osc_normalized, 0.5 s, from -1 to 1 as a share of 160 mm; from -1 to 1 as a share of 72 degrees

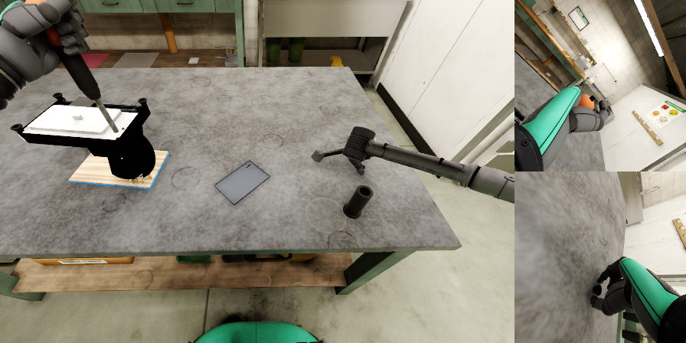R 585 -335 15, -9 -47 -88, 98 -18 -1, 16, tips 15 26 124, 16 69 125, 6 44 71, -9 40 63, -21 39 57. L 524 233 441, 45 -88 11, -88 -46 -11, 0, tips 36 -64 103, 20 -37 69, 5 -35 69, -10 -33 63, -22 -32 59. Base. Camera 137 -1 531, 64 -1 -77, -1 -100 0

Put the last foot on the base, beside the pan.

[0.003, -0.001, 0.061, 0.007, -0.003, 0.000, 0.57, 0.000, 0.000, 0.000, -0.006, 0.000, 0.000, 0.000, 0.000, 0.006, 0.000, -0.001, 0.012, -0.002, 0.001, 0.009, 0.000, 0.000, 0.000, 0.000, 0.000, 0.000, 1.00, 0.000, 0.000, 0.000, 0.000, 0.000, 0.000, 0.000, 0.000, 0.000, 0.009, -0.002, -0.008, 0.000, 0.000, 0.000, 0.000, 0.000, 0.000]
